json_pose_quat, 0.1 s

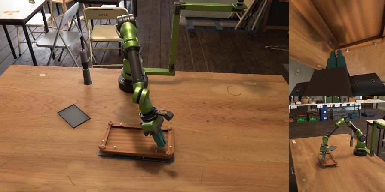R 507 159 84, 20 39 -90, -95 31 -8, 6. Camera 1166 121 830, -79 -4 -61, -6 100 1
{"arm": {"position": [0.507, 0.159, 0.084], "rotation": [0.201, -0.580, 0.783, 0.097], "gripper": 0.006}}

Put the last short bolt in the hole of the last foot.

{"arm": {"position": [0.511, 0.166, 0.072], "rotation": [0.204, -0.587, 0.777, 0.102], "gripper": 0.000}}
